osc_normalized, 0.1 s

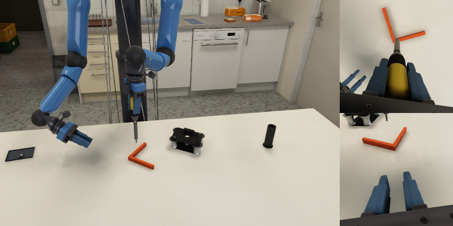R 433 -223 86, 24 84 -49, 97 -20 13, 26. L 466 -10 256, 4 -8 -100, 91 42 1, 31. Base. Camera 1479 -25 802, -86 14 -49, 16 99 1

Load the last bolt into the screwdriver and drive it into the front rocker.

[-0.017, -0.109, -0.015, -0.091, -0.012, 0.057, 0.45, -0.003, 0.134, -0.002, 0.003, -0.007, 0.050, 1.00, 0.000, 0.000, 0.000]
